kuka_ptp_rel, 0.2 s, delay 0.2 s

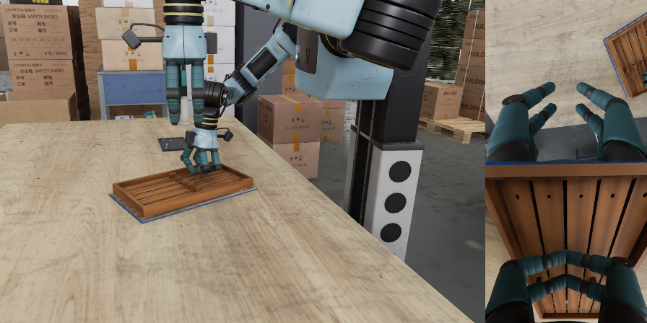R joints 39 26 -71 111 -141 91 131, 380 -25 26, 15 9 -98, -54 84 0, 0, tips 19 -4 108, 19 5 108, -19 5 108, -19 -5 108. L joints 85 79 -68 118 -83 105 -51, 393 338 276, 0 0 -100, 0 -100 0, 29, tips 19 22 130, 19 -23 131, -19 -23 131, -19 23 131. Torso joints 683. Base. Camera 371 980 411, -10 -94 -32, -99 10 2

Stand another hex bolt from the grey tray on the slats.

R: PTP_REL {A1 -0.06, A2 0.03, A3 -0.04, A4 -0.06, A5 -0.06, A6 -0.12, A7 -0.03}
